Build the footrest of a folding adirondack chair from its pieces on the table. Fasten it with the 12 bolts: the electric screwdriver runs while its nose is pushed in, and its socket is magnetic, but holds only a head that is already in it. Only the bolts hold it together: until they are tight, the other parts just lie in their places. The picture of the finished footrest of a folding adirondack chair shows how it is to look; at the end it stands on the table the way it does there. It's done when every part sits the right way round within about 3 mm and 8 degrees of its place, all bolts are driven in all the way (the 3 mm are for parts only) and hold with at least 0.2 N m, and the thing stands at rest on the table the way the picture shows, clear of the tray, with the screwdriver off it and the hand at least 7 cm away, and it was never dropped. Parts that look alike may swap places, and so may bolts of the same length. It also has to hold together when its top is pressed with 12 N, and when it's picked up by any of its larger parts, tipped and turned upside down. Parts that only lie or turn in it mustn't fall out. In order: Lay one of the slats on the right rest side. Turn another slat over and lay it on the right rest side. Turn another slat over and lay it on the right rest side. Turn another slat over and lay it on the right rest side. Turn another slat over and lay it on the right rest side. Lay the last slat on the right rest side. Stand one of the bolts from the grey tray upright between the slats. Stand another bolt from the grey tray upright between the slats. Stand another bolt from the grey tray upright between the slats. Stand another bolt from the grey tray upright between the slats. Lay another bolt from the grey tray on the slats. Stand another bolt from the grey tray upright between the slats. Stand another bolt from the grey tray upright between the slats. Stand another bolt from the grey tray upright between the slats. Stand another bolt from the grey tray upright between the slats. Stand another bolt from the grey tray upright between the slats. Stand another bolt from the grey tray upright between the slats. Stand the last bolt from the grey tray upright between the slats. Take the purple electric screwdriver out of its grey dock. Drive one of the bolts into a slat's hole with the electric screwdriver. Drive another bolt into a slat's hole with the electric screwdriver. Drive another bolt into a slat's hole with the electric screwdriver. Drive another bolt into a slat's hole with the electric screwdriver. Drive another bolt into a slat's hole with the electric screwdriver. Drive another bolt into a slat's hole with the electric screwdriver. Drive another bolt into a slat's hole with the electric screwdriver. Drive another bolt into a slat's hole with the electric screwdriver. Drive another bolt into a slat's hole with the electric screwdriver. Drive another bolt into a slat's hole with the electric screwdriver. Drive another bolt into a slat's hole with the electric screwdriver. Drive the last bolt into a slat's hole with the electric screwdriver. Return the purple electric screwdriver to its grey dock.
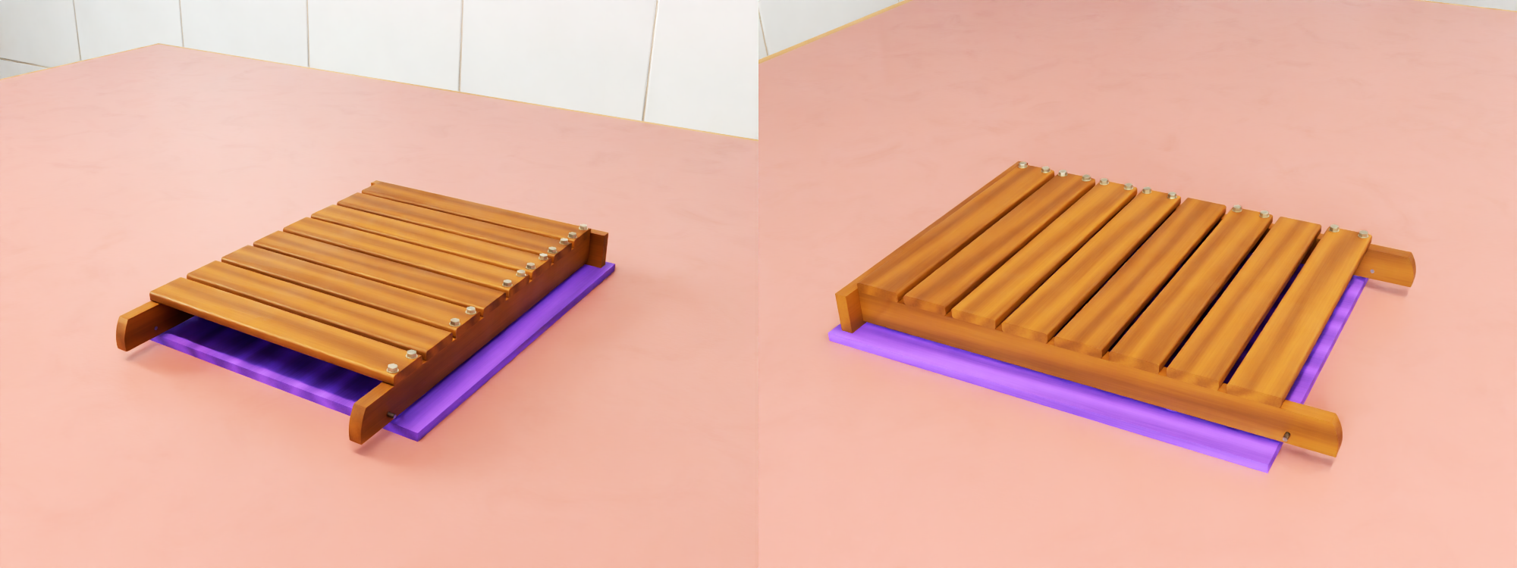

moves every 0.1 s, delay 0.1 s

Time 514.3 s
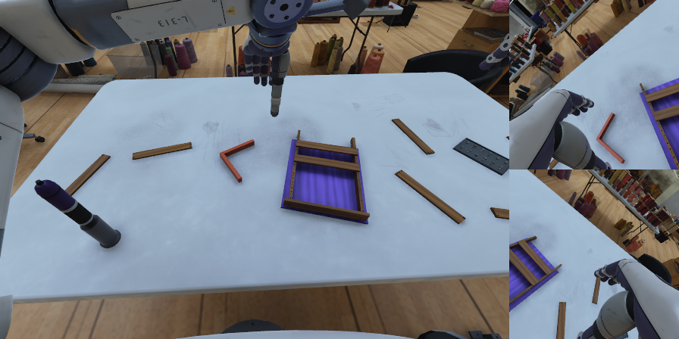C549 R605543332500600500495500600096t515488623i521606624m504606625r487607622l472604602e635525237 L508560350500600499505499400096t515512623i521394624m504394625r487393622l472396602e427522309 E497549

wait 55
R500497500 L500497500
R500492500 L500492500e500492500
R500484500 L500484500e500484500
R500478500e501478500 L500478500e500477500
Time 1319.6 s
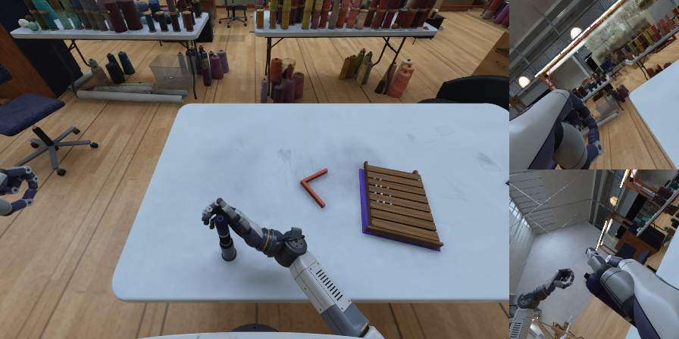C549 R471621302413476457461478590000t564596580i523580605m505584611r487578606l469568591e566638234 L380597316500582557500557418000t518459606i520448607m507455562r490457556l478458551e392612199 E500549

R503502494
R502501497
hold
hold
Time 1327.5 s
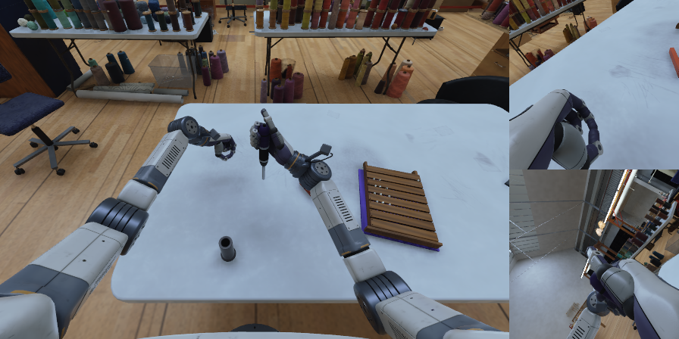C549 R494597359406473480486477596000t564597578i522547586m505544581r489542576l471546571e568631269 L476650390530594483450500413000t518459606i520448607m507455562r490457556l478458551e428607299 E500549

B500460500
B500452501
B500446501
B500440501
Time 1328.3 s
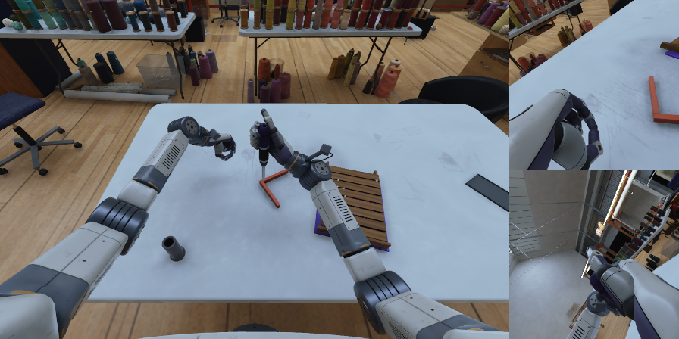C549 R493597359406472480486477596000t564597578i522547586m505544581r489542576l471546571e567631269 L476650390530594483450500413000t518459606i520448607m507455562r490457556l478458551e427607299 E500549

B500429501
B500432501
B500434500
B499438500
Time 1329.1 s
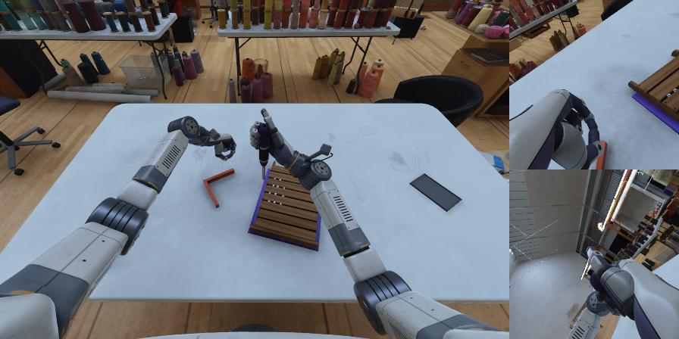C549 R493597359406472480486477596000t564597578i522547586m505544581r489542576l471546571e566631269 L475649390530594483450500413000t518459606i520448607m507455562r490457556l478458551e426607299 E500549

B500475500
B500484500
hold
hold
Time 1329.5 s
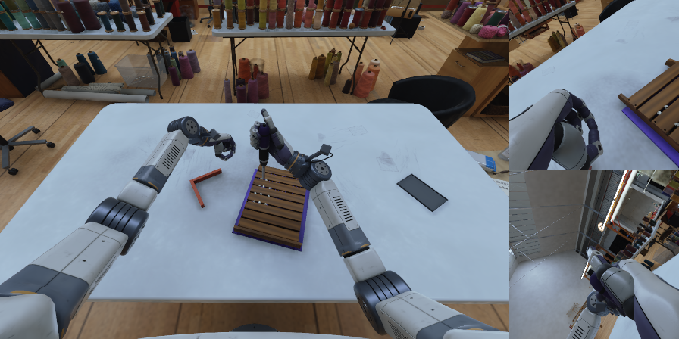C549 R493597359406472480486477596000t564597578i522547586m505544581r489542576l471546571e566631269 L475650390530594483450500413000t518459606i520448607m507455562r490457556l478458551e426607299 E500549

hold
hold
hold
hold
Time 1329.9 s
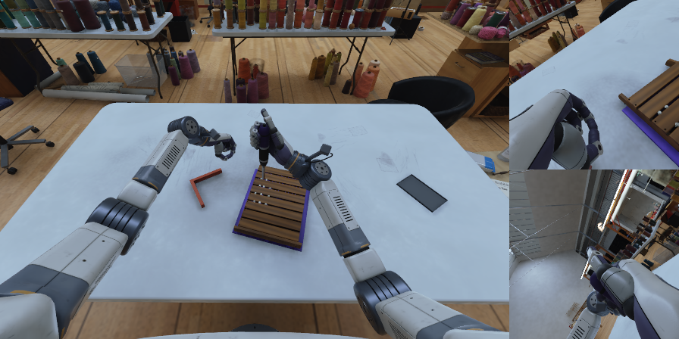C549 R493597359406472480486477596000t564597578i522547586m505544581r489542576l471546571e567631269 L476650390530594483450500413000t518459606i520448607m507455562r490457556l478458551e427607299 E500549

hold
hold
hold
hold
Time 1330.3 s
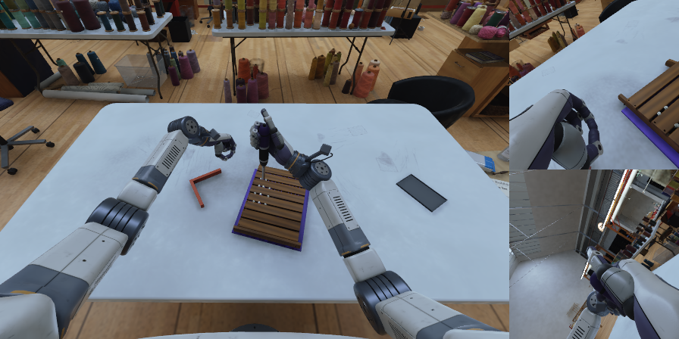C549 R493597359406472480486477596000t564597578i522547586m505544581r489542576l471546571e567631269 L476650390530594483450500413000t518459606i520448607m507455562r490457556l478458551e427607299 E500549

hold
hold
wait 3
R500500500
R500505500e500505500 L500505500e500505500
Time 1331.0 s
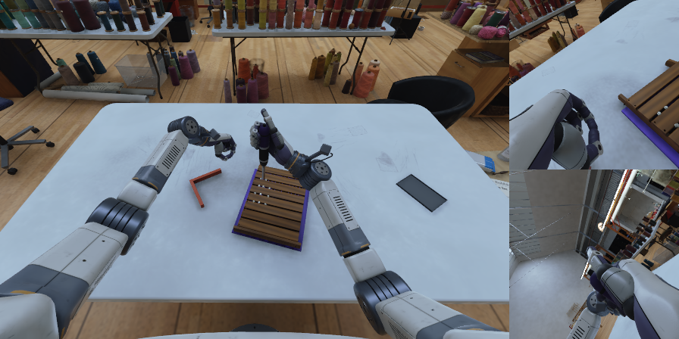C549 R493597359406472480486477596000t564597578i522547586m505544581r489542576l471546571e567631269 L476650390530594483450500413000t518459606i520448607m507455562r490457556l478458551e427607299 E500549

R500512500e500513500 L500513500e500514500
R500520500e501522500 L500521500e500522500
R500523500e501524500 L500523500e500524500
R500520500e501521500 L500520500e499521500
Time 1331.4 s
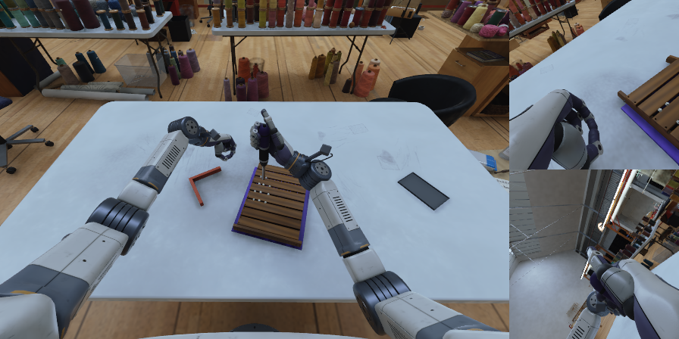C549 R493597359406472480486477596000t564597578i522547586m505544581r489542576l471546571e567631269 L476650390530594483450500413000t518459606i520448607m507455562r490457556l478458551e427607299 E500549

R500512499 L500512500
R499503499
hold
hold
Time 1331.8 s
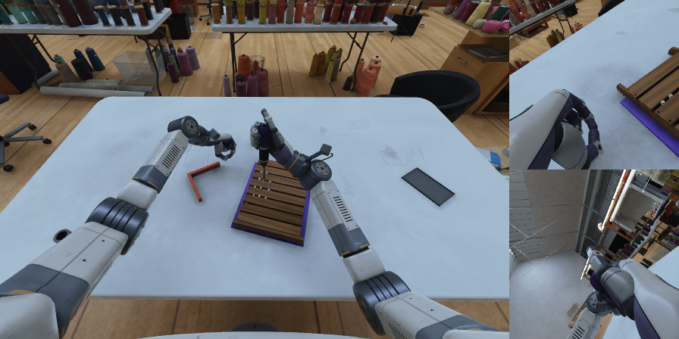C549 R493597359406472480486477596000t564597578i522547586m505544581r489542576l471546571e566631269 L476650390530594483450500413000t518459606i520448607m507455562r490457556l478458551e427607299 E500549

hold
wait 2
L500500499
hold
hold
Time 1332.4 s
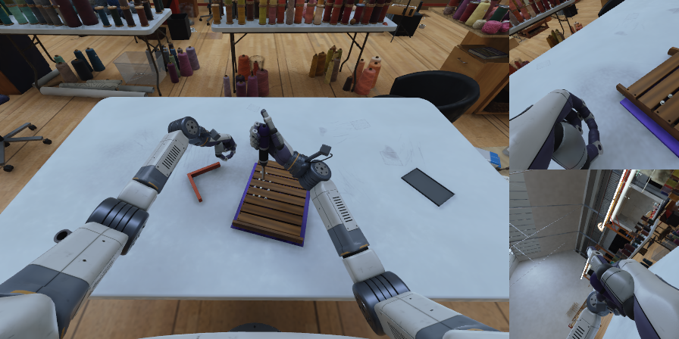C549 R493597359406472480486477596000t564597578i522547586m505544581r489542576l471546571e566631269 L476650390530594483450500413000t518459606i520448607m507455562r490457556l478458551e427607299 E500549

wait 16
R500500500
R501503500499500500500
R501505500499500501500
R502507500499500501500
R502506500499500501500
